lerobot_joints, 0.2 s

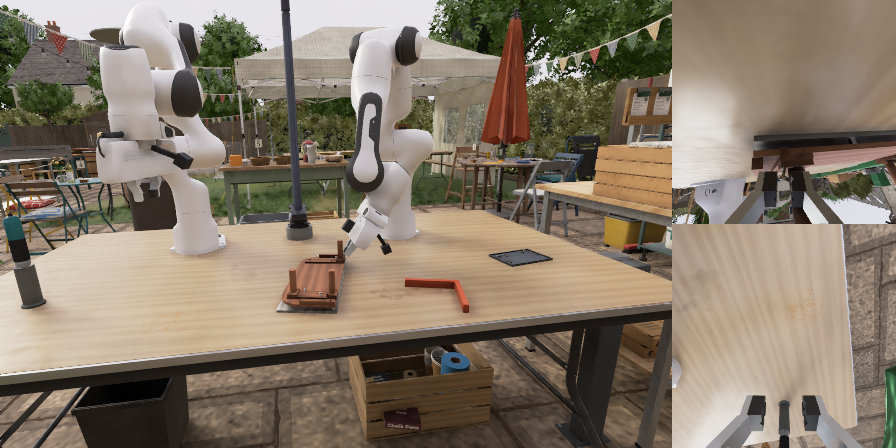R joints 26 -11 -22 140 -5 50 -66, 520 -329 271, 0 0 -100, 96 -28 0, 30. L joints 29 13 7 156 116 29 -174, 338 128 47, 5 -59 -81, 99 -7 11, 11. Camera 1301 -38 380, -96 13 -25, 14 99 -3
{"right_j1.pos": 26.0, "right_j2.pos": -11.0, "right_j3.pos": -22.0, "right_j4.pos": 139.9, "right_j5.pos": -5.1, "right_j6.pos": 50.5, "right_j7.pos": -66.1, "right_grip.pos": 38, "left_j1.pos": 28.6, "left_j2.pos": 12.8, "left_j3.pos": 7.1, "left_j4.pos": 155.8, "left_j5.pos": 116.0, "left_j6.pos": 28.7, "left_j7.pos": -174.1, "left_grip.pos": 14}

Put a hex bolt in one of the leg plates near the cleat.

{"right_j1.pos": 26.0, "right_j2.pos": -11.0, "right_j3.pos": -22.0, "right_j4.pos": 139.9, "right_j5.pos": -5.1, "right_j6.pos": 50.5, "right_j7.pos": -66.1, "right_grip.pos": 38, "left_j1.pos": 28.4, "left_j2.pos": 11.8, "left_j3.pos": 7.1, "left_j4.pos": 156.4, "left_j5.pos": 115.0, "left_j6.pos": 28.7, "left_j7.pos": -173.1, "left_grip.pos": 14}
